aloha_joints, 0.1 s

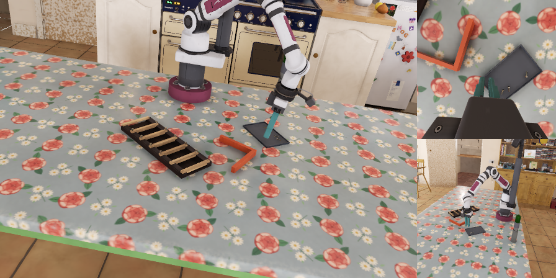R joints -49 48 89 -23 59 140, 296 308 45, 0 -16 -99, -98 20 -3, 9. Camera 1395 191 644, -86 -6 -51, -13 98 12
[-0.862, 0.836, 1.552, -0.407, 1.037, 2.450, 0.11]

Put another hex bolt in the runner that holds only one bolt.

[-0.920, 0.823, 1.600, -0.267, 0.894, 2.564, 0.12]
